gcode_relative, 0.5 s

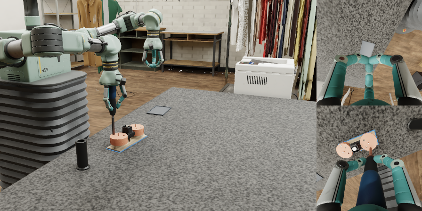R 443 -45 176, 3 0 -100, -85 -53 -2, 22, tips 0 -16 145, 20 9 146, -15 11 145. L 449 341 270, 0 0 -100, -67 -74 0, 0, tips 0 7 133, 7 -4 133, -6 -4 133. Base. Camera 1097 -1095 555, -38 88 -30, 92 40 0

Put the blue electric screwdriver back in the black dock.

T1 G91 G1 X1.4 Y-1.2 Z20.0 A0.0 B0.0 C0.0 S6.8
T2 G91 G1 X0.7 Y0.3 Z-0.5
